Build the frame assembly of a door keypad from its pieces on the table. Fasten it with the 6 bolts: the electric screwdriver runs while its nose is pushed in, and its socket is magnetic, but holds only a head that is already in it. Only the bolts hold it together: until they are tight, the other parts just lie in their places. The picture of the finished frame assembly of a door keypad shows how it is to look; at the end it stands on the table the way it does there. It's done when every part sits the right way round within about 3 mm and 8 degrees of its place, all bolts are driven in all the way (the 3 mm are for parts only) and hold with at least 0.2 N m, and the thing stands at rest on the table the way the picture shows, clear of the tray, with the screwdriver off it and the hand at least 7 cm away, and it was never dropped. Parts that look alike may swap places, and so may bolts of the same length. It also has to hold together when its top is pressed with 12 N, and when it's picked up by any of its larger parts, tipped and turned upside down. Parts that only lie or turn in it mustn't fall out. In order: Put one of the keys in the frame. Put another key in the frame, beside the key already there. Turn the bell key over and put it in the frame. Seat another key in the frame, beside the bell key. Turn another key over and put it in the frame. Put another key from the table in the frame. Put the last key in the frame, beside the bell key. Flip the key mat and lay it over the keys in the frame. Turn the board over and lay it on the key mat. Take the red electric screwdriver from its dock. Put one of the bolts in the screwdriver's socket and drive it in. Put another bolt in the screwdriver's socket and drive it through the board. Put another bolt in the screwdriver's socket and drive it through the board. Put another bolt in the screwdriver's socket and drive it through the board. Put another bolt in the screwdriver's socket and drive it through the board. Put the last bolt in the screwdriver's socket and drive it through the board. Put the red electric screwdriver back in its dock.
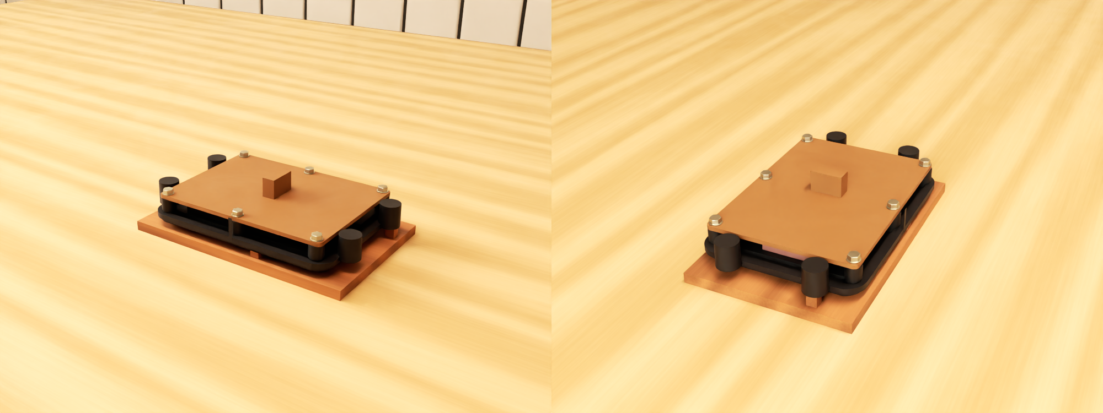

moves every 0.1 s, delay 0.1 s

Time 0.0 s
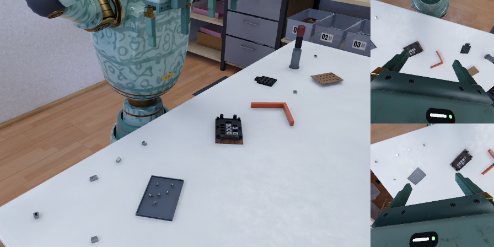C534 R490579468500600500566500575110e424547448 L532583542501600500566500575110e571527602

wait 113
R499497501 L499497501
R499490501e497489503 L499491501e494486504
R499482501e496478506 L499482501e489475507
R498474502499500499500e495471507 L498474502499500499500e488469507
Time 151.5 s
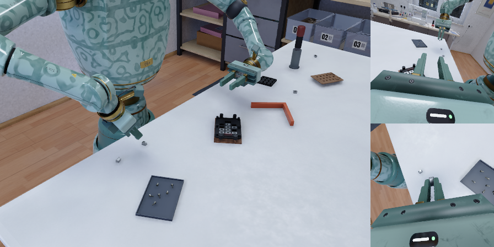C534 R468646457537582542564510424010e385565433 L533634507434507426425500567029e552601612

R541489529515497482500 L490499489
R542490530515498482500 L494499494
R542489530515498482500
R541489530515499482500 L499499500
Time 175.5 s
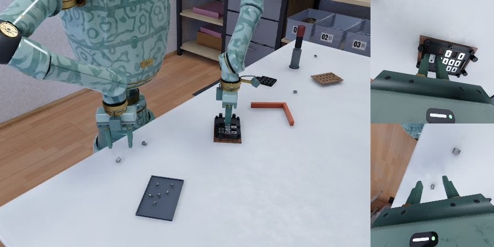C534 R451662463500600501600500506050e401567430 L537666504501600500490500401017e556566558

L499483500
L500484500
L500488500
L500493501
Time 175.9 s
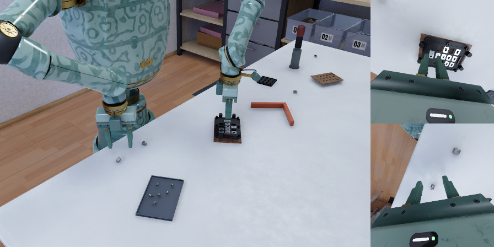C534 R451662463500600501600500506050e401567430 L537661504501600500490500401017e557561558

hold
hold
hold
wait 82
R500500500500499500474
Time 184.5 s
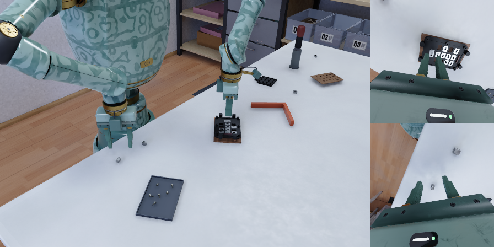C534 R451662463500600501600500506050e401567430 L537658504501600500490500401017e557560559

R500500499500496501500
R500500497501491501500
R501501495502484502500e500501500
R501502493502479503500
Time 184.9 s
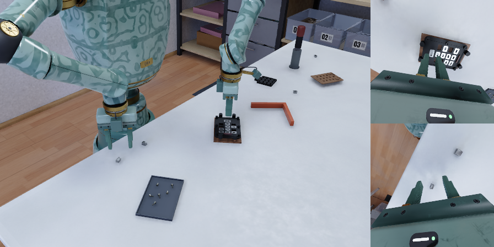C534 R451662462499600502599501516050e401566429 L537658504501600500490500401017e557560559

R501502492503473504500e507499499
R502502491504470504500e508500499
R502503491505468504500
R501503491505468504500e508501500
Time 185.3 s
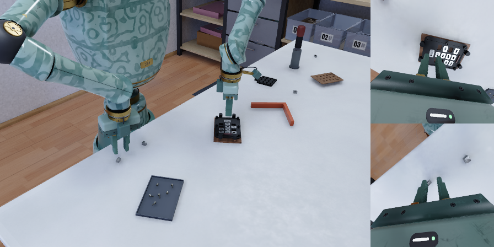C534 R451664458492600505584504553024e403566429 L537658504501600500490500401017e557560559

R501503491506470503500
R501504492506473503500
R501506492504478502500
R501507494503484501500
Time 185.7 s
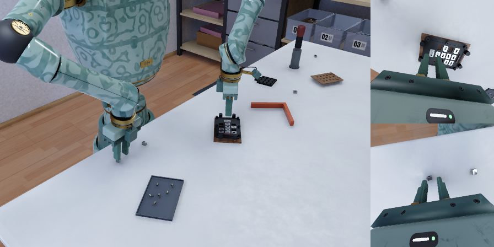C534 R452665454485598508555502584024e408566429 L537658504501600500490500401017e557560559

R500507497502491501500
R499507499 L499499500
R499506500500499500500
R500503500
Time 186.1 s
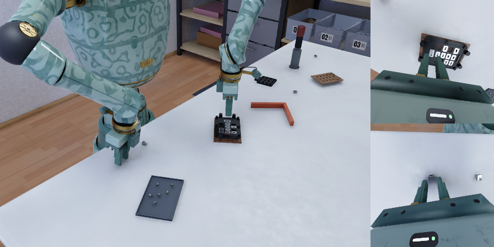C534 R452668453482598509545500590024e411567429 L537658504501600500490500401017e557560559

hold
hold
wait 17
R500500500500500500493
hold
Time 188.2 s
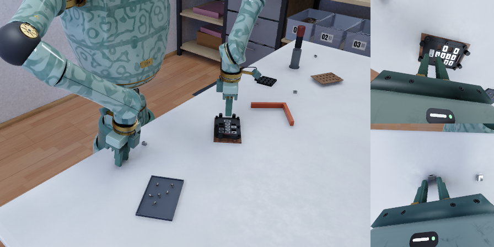C534 R452669453483598509544500590024e411568429 L537658504501600500490500401017e557560559

R500500501500500500497
hold
R499499500500500500496
hold
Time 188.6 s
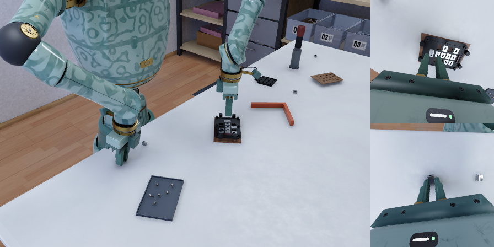C534 R452669453482598509544500590014e411568429 L537658504501600500490500401017e557560559

R500499500500500500496
R500494501 L499495500499502501500
R499487501 L498490501496504503511
R501477502500502499500 L496484501491508506500
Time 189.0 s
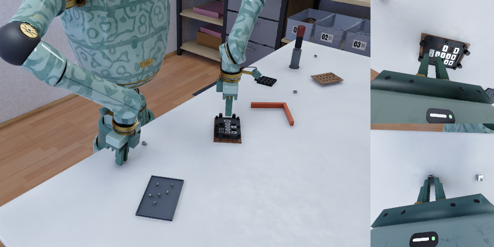C534 R452669453482598509544500590013e411567429 L537658504500600500489500401017e558560559

R506470505501505499500 L494480501487513510500
R514469510502512498500 L493476501482517513500
R522474515503518496500 L491475501477520514500e516503550
R532481520505525495500 L489475502474521513500
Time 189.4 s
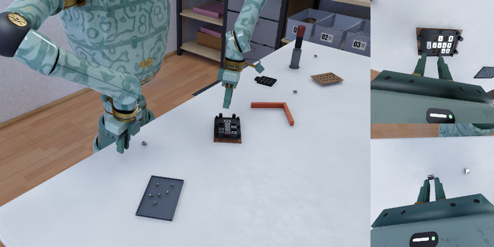C534 R455657455486598511552498585013e407562429 L535649504485597483473479406028e563558572

R539486523507530494500 L489475502473520512500
R542489524509532494500 L489480500474517510500
R543490525510533495500 L490487497477514508500
R542491524511533496500 L490496494483509505500
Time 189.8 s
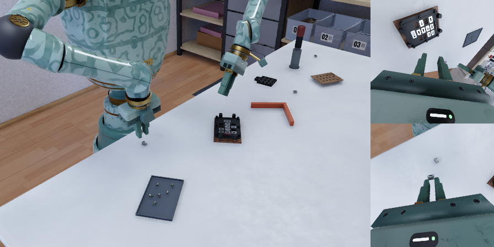C534 R470650464500597523581487557013e410564429 L531639504461581456456442432028e567564592

R542491524513533497500 L491503492490505503500
R542491524514532498500 L492505493
R542491525516532499500 L494505495
R543491525517531499500 L497504498499500500500
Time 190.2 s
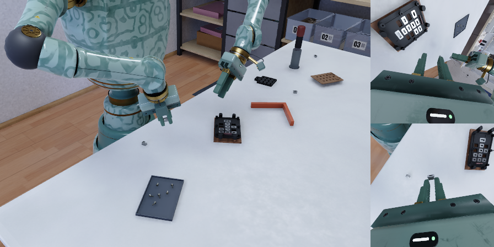C534 R488646474517592536597478510013e416571430 L527639502453571447453429447028e566571595

R542491524518530500500
R542490524519529502500
R541491525520528502500 L499499500
R537495524518524502500
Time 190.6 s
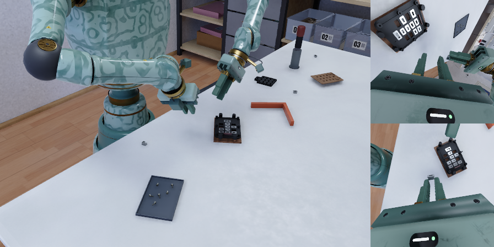C534 R506642485534581547591484462013e423579433 L526640501453570447453429448028e566572595

R532500523515519502500
R525505519511513501500
R518508515506507500500
R511508510503503500500
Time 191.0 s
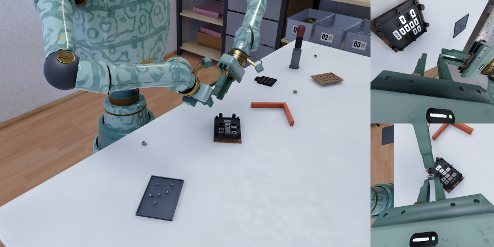C534 R520642494546572553577499436013e430588438 L526640501453570447453429448028e566572595

R505507506
R502503503
R500501501
hold
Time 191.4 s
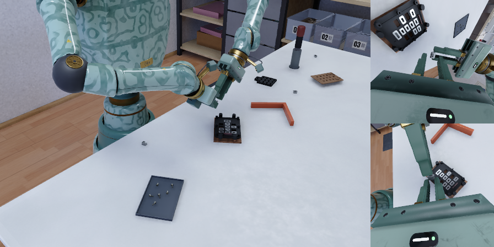C534 R524645497547570554575501434013e433591440 L526640501453570447453429448028e566572595

hold
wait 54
L500500500500500500492
hold
L499501498
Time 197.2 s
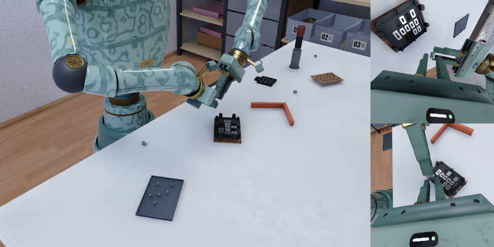C534 R523645497547570554575500434013e433591440 L526640501453570447453429448020e566572595

L497503496
L496505495501499500500
L497505496
L498503497
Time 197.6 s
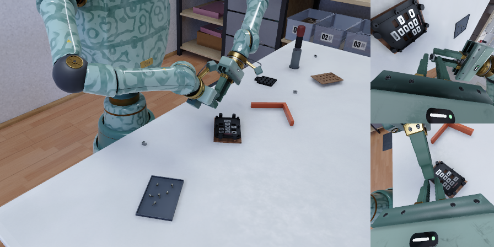C534 R523645497547570554575500434013e433591440 L525642499453571447453429447020e566573593

hold
hold
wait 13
L500500500500500500495
hold
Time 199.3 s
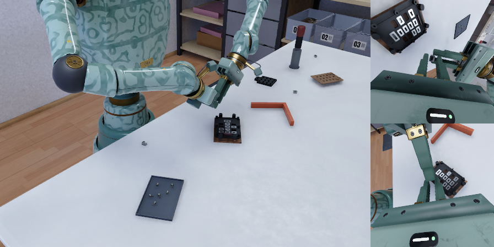C534 R523645497547570554575500434013e433591440 L525642499453571447454429447020e566573592

hold
hold
L499499500500500500492
hold
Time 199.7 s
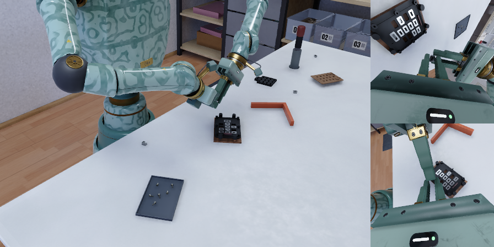C534 R523645497547570554575500434013e433591440 L525643499453571447454429446015e566573592

hold
hold
L500500501499500500496
hold
L499500501500500500500
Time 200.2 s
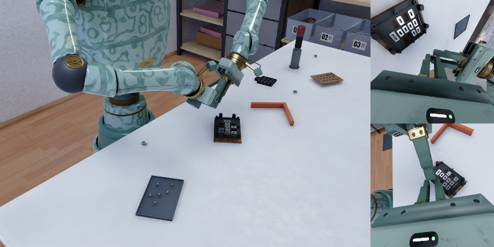C534 R523645497547570554575500434013e433591440 L525643499453570446454429447012e565573592

L499499500
hold
hold
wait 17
R500500500500500500515
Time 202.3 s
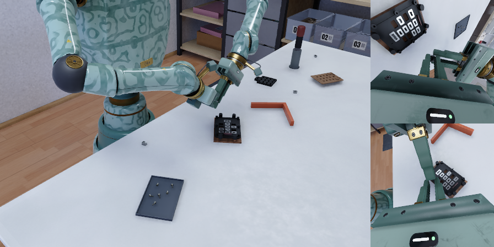C534 R523645497547570554575500434013e433591440 L525642499453571447454429447012e566573592

R500500500500500500509
hold
hold
hold
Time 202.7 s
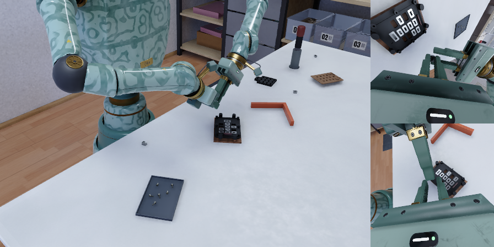C534 R523645497547570554575500434022e433591440 L525642499453571447454429447012e565573592

R497499498 L501499501
R493499495
R487498489499500500500 L501498502501500499500
R480497482497500501500 L502497503502499499500
R473496475496500503500 L502499502505496498500
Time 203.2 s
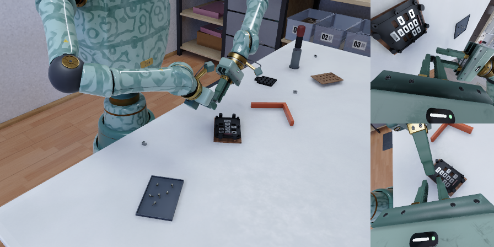C534 R521644494547570553575500434022e430590439 L525642499454571447453430446012e566573592

R469496470495500505500 L503503500510492496500
R467494468493500507500 L503509499516486492500
R465492468492500508500 L503513497521481489500
R464491468491500508500e476473490 L504516496522478487500
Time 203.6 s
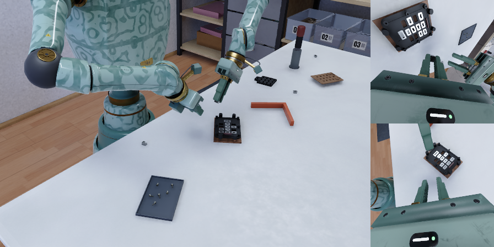C534 R508643482542577547575500433022e419583434 L526644499464581453457441432012e566566586

R464492468491500508500 L505518496522476485500
R467492470492500508500 L506519496519476485500
R472493475493499507500 L505520496515479486500
R480494482495499505500 L505520497511484489500e482504464
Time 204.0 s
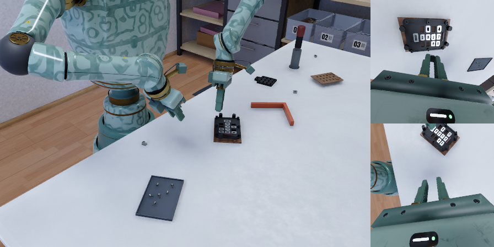C534 R493639469534587537574499433022e408573430 L528652497494596474476473407012e561560566

R487496489497500504500 L504520498507489492500
R493498494 L503516498503495496500
R497499498499500501500 L502511499
L502505500500500500500
